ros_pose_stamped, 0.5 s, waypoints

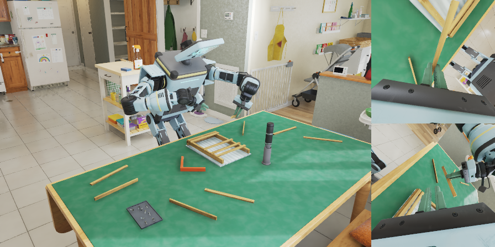R 465 -121 224, 1 86 -51, 54 43 73, 11. L 547 77 155, -38 -10 -92, -86 -34 39, 7. Base. Camera 1703 -1288 804, -72 59 -37, 63 77 0
right_pose: {position: {x: 0.4651, y: -0.1210, z: 0.2242}, orientation: {x: -0.247, y: -0.834, z: -0.475, w: 0.135}}
right_gripper: {position: 0.0109}
left_pose: {position: {x: 0.5468, y: 0.0768, z: 0.1545}, orientation: {x: 0.807, y: -0.555, z: -0.129, w: 0.153}}
left_gripper: {position: 0.0067}
base: {forward: 0.0000, left: 0.0000, turn_left: 0.000}

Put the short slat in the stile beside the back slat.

right_pose: {position: {x: 0.4686, y: -0.0630, z: 0.2194}, orientation: {x: -0.220, y: -0.816, z: -0.516, w: 0.137}}
right_gripper: {position: 0.0080}
left_pose: {position: {x: 0.4503, y: 0.0321, z: 0.2052}, orientation: {x: 0.900, y: -0.205, z: -0.327, w: 0.205}}
left_gripper: {position: 0.0000}
